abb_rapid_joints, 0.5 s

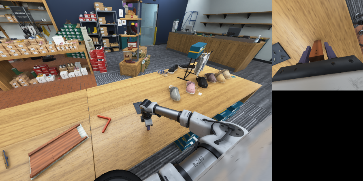R joints 96 95 -108 119 -100 77 -48, 555 -289 66, -4 -12 -99, -95 31 0, 45. Torso joints 662. Base. Head -26 38. Camera 248 -38 707, 71 -35 -61, -44 -90 0
MoveAbsJ [95.8,95.2,-108.1,118.5,-99.6,76.5,-47.9], vmax, fine, tool0;
g_MoveTo 45.4;
Set_torso [662.4];
Set_base [0.0,0.0,0.0];
Set_head [-26.1,37.9];

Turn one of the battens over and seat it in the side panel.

MoveAbsJ [106.9,82.2,-101.9,105.6,-77.4,73.9,-76.6], vmax, fine, tool0;
Set_torso [669.6];
Set_base [-0.2,-0.2,0.0];
Set_head [-25.9,38.0];
